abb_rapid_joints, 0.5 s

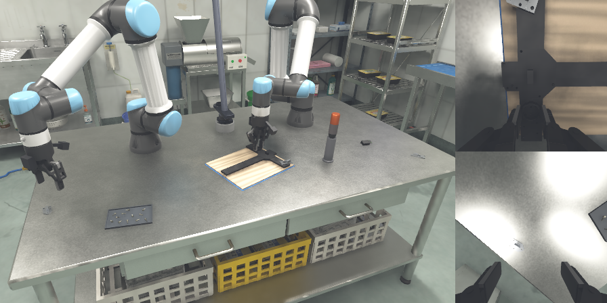R joints -57 10 114 125 90 -11, 446 -762 119, 0 0 -100, 71 70 0, 85. L joints 38 9 131 139 89 56, 302 51 46, -1 -1 -100, 30 -95 0, 29. Camera 1451 -522 700, -82 31 -48, 35 94 0
T_ROB_R: MoveAbsJ [-56.5,10.2,114.4,124.7,90.0,-11.0], vmax, fine, tool0;
T_ROB_R: g_MoveTo 85.4;
T_ROB_L: MoveAbsJ [38.5,8.8,130.6,139.3,89.1,55.9], vmax, fine, tool0;
T_ROB_L: g_MoveTo 29.1;

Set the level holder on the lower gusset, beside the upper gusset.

T_ROB_L: MoveAbsJ [38.4,9.1,131.0,140.0,89.0,55.8], vmax, fine, tool0;
T_ROB_L: g_MoveTo 0.3;
